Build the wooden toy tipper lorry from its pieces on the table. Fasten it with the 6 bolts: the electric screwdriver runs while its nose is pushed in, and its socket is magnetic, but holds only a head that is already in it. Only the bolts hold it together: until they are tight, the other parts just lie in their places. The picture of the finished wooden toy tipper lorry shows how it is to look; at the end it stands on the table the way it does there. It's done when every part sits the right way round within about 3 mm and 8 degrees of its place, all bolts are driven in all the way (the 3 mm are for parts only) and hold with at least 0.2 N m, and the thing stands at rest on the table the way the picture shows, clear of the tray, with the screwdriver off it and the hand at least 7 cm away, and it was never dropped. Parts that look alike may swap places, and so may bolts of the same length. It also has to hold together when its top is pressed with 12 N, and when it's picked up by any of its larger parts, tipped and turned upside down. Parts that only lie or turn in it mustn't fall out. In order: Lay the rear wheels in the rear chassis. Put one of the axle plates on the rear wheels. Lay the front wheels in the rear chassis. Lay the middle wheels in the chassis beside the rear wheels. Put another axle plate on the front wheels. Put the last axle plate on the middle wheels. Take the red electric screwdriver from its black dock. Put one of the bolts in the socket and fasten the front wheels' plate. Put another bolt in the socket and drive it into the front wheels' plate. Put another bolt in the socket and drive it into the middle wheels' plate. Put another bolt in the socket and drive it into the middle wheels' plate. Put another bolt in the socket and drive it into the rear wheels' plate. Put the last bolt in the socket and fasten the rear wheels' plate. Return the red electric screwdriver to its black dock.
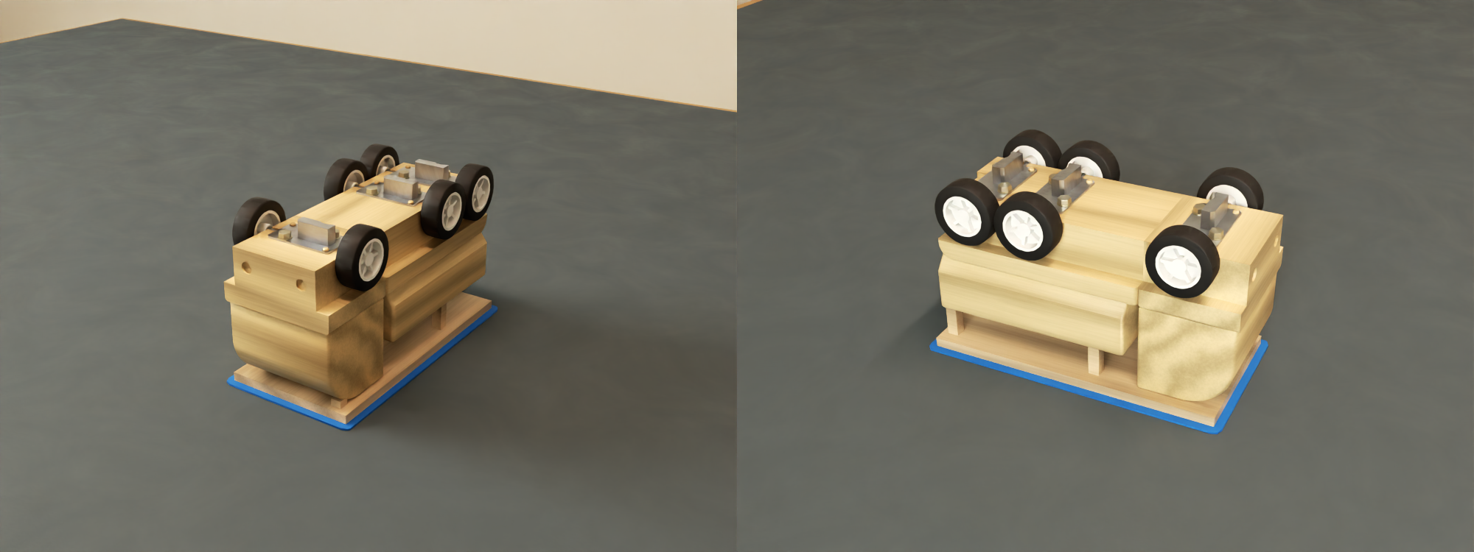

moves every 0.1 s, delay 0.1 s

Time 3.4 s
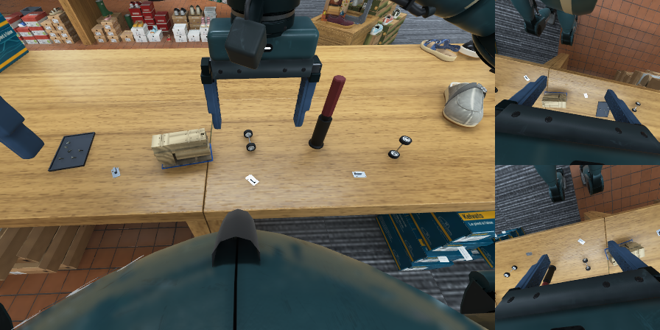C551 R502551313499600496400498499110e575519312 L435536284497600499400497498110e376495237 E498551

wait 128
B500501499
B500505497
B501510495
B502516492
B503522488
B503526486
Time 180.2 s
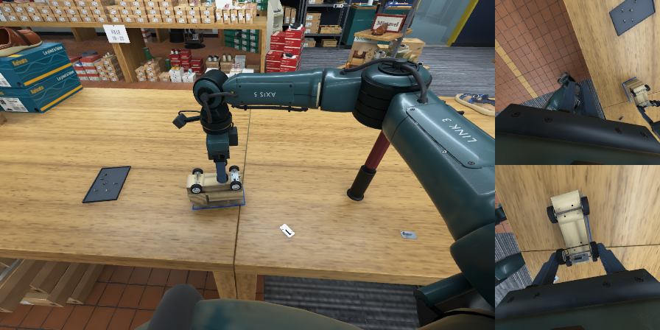C542 R483595354497600501492498600071e553534328 L404555298502600503564496576012e368529240 E484542

hold
hold
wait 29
R500502500501500500500
R500504499503500500500
R501507499505500500500
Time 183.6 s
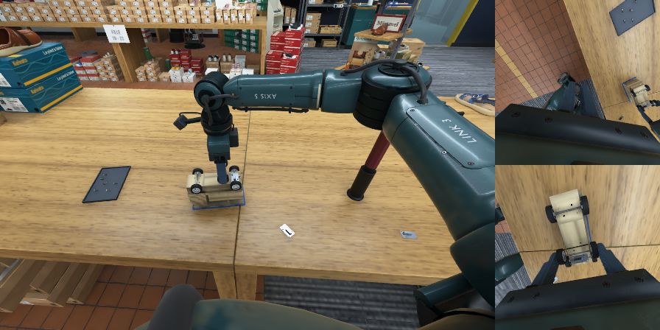C542 R483596354497600503492497600071e553535328 L404555298502600503564496576012e368529240 E484542

R501510499506500501500
R501511499506500501500e504499500
R500510499505500501500
R500507500
R501505501501500500500
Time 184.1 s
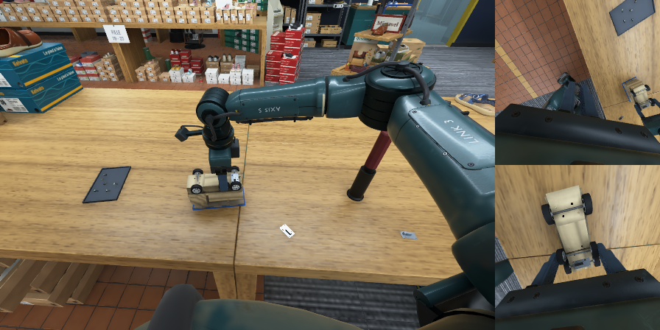C542 R483602353496599513492487599071e555535328 L404556298502600503564496576012e368529240 E484542

R501502502
R500501502499500500500
R500502502498500500500
R500501502497500499500
R500502502495500499500
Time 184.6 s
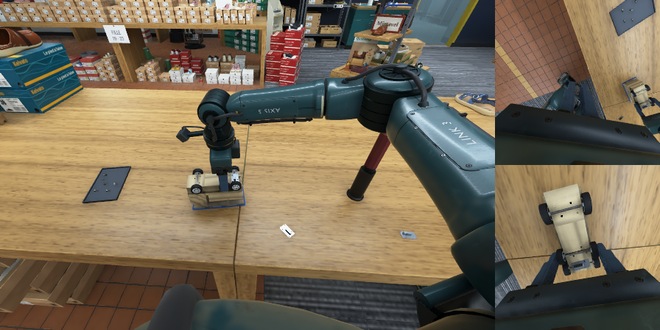C542 R483602354496599510492489599071e555536328 L404556298502600503564496576012e368529240 E484542

R500502501494500500500
R499502501496500500500
R499502500497500499500
R499503500
R499503500499500500500
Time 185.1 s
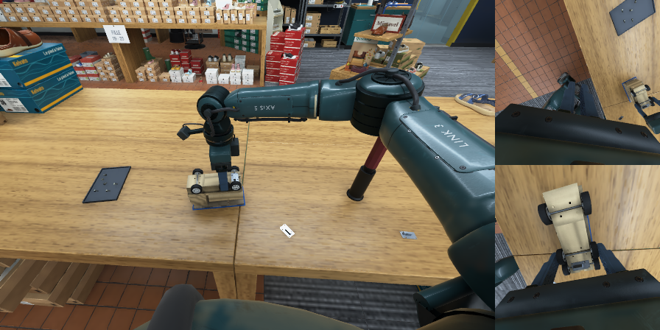C542 R483603354498600501492498600071e553538328 L404556298502600503564496576012e368529240 E484542

R500503499
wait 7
R500502499
R500500499
R500498499
R500497500
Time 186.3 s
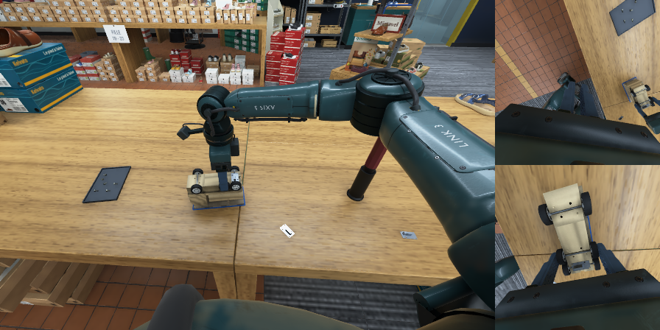C542 R483603354498600501492499600071e553538328 L404556298502600503564496576012e368529240 E484542

hold
R499501500
R499503500
R500504500
R500503500
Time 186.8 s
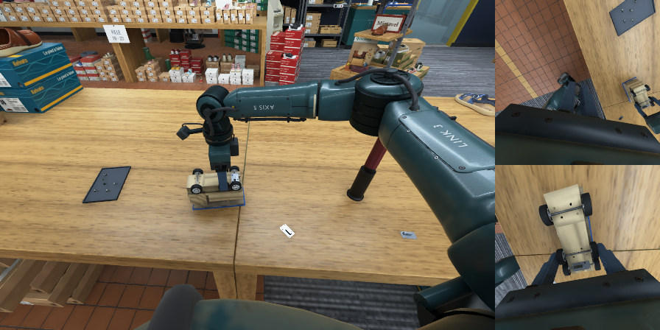C542 R483603354498600501492499600071e553538328 L404556298502600503564496576012e368529240 E484542

R500502500
hold
hold
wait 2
R500500500500500500514
hold
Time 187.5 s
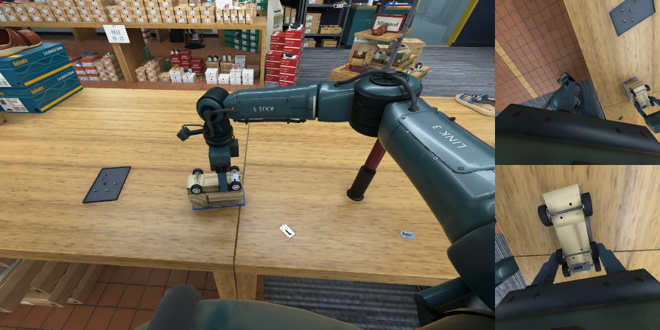C542 R483604354498600501492499600072e552538328 L404556298502600503564496576012e368529240 E484542

hold
hold
hold
hold
hold
